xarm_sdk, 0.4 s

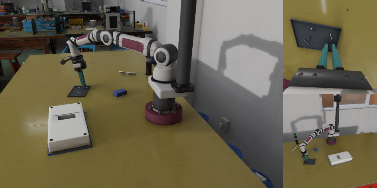R 353 -418 785, -13 2 -99, -16 -99 0, 12. Camera 314 918 1303, -20 -89 -41, -97 22 0
arm.set_servo_cartesian([353.3, -418.4, 784.5, -179.8, 7.6, -9.3])
arm.set_gripper_position(128)

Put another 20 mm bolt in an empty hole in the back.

arm.set_servo_cartesian([353.0, -419.4, 774.7, -179.9, 7.6, -9.8])
